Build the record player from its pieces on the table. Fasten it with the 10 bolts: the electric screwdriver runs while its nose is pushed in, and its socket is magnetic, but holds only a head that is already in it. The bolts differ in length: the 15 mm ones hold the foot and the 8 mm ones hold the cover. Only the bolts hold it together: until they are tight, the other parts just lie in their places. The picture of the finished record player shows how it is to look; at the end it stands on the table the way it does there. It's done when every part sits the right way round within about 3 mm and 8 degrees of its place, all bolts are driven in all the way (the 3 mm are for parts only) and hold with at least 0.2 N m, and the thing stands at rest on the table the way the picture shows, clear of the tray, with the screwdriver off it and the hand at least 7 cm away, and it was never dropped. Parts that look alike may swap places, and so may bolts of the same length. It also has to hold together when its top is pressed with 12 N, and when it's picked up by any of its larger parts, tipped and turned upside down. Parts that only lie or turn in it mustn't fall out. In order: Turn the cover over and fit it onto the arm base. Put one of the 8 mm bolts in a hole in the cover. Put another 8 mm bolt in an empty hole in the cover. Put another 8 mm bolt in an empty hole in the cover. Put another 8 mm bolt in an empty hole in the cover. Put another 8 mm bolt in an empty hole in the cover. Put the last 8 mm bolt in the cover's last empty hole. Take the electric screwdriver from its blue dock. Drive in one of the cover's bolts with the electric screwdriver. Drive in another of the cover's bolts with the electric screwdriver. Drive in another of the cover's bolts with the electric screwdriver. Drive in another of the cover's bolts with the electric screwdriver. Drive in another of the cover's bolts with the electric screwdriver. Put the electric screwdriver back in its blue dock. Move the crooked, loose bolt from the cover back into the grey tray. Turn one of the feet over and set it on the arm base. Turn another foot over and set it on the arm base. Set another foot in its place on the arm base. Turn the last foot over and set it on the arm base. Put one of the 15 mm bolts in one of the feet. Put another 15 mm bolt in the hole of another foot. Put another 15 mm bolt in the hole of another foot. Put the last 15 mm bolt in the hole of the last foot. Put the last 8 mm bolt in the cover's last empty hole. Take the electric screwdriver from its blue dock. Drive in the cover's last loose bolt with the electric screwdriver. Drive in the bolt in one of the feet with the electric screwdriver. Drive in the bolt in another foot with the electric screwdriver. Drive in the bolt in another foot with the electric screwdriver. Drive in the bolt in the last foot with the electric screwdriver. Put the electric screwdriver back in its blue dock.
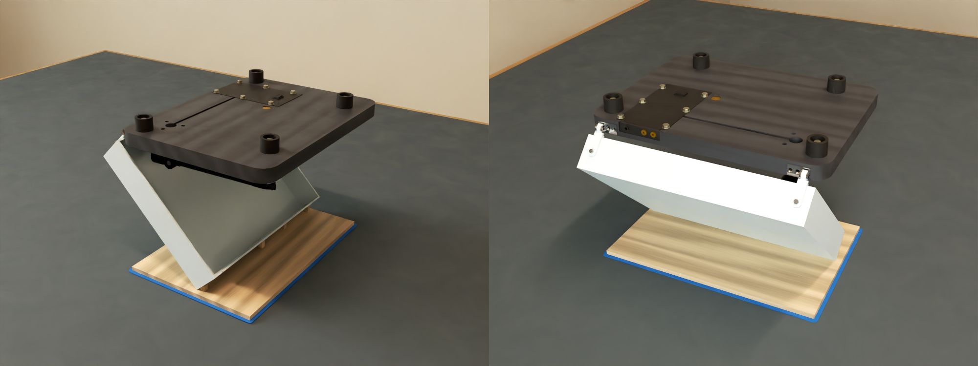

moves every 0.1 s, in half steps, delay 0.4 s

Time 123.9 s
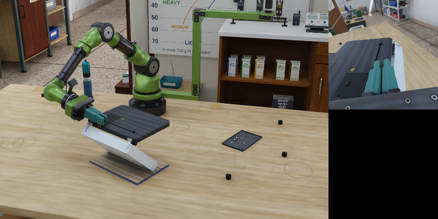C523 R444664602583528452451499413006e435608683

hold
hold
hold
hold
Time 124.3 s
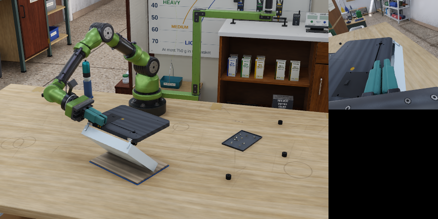C523 R444665602584528452451499413006e434608683

hold
R500504498502500502514
R500504498502500502508
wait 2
R500498500
R498490504
R494482506
R490478505
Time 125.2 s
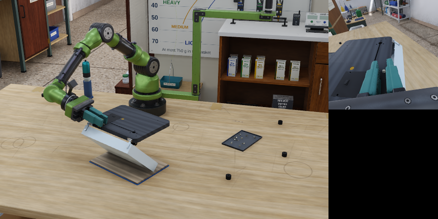C523 R444665602583528453451499413014e434609683

R490482505
R494490504
hold
hold
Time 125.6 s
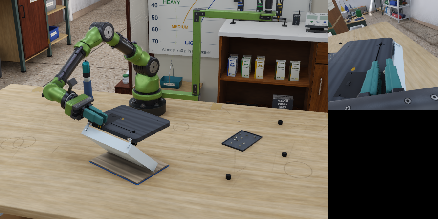C523 R443663602583529453451499413014e435608684

hold
hold
hold
hold
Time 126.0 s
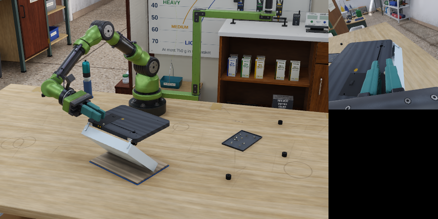C523 R442661603583529453451499413014e435607685

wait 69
R502494500
R508488503500500502500
R523478508504500506496
R541472513507498513500
R561470519509498519500
R576474526510500523506
R588480531512500525500
R592488533514498527500
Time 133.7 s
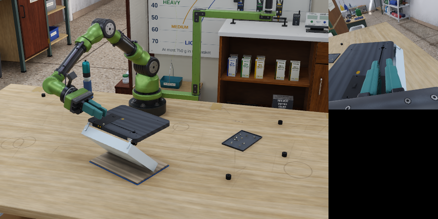C523 R444658604583531453451499413014e437604686

R596494534514498527500
R598500534514498527500
R598504534514498525500
R598506534512498525500
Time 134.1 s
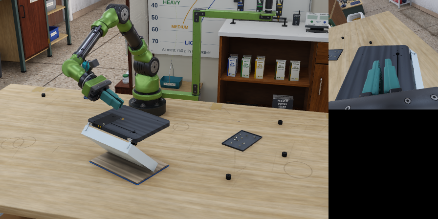C523 R460652609577547456451498413010e452591694

R597510536512498525500
R595516536514498525500
R593518536514498525500
R595520538512498525500
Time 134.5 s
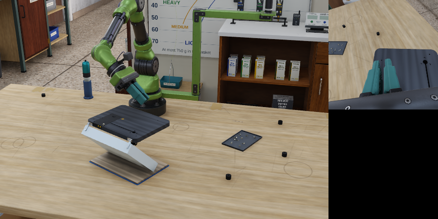C523 R481652616566565463453497412010e466583705

R593522538512500525500
R591524535514500523500
R590524531512498523500
R590528531512498523500
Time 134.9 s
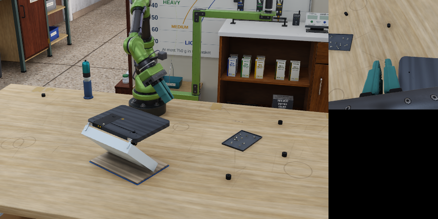C523 R502655624552580471455497411010e473581713

R590532531512500523500
R586538533514500523500
R584546533512498521500
R582554533512498521500
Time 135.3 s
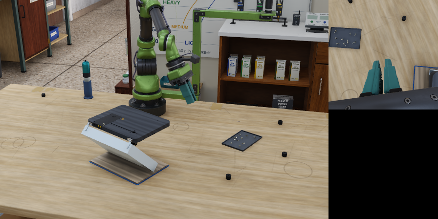C523 R522660631537591479457497410010e478581713

R578558530512500521500
R572562526511500519500
R564570523509498517500
R555582518507498515500
